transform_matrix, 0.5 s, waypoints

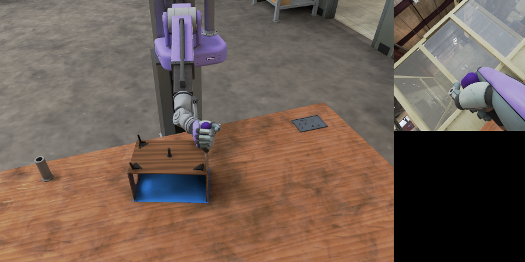R 826 -73 352, 65 75 12, 71 -65 27, 0, tips 36 65 102, 19 31 73, 5 29 74, -8 26 70, -20 27 70. Base. Camera 1567 -364 1031, -74 20 -64, 29 96 -3
matrix: -0.280 0.707 0.650 0.826 0.095 -0.653 0.751 -0.073 0.955 0.272 0.116 0.352; gripper: 0.000; thumb: 0.036 0.065 0.102; index: 0.019 0.031 0.073; middle: 0.005 0.029 0.074; ring: -0.008 0.026 0.070; little: -0.020 0.027 0.070
base: 0.000 0.000 0.000

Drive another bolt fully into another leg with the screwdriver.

matrix: -0.280 0.708 0.648 0.826 0.076 -0.656 0.751 -0.073 0.957 0.260 0.130 0.350; thumb: 0.034 0.071 0.099; index: 0.019 0.030 0.059; middle: 0.005 0.028 0.073; ring: -0.008 0.029 0.053; little: -0.017 0.027 0.053
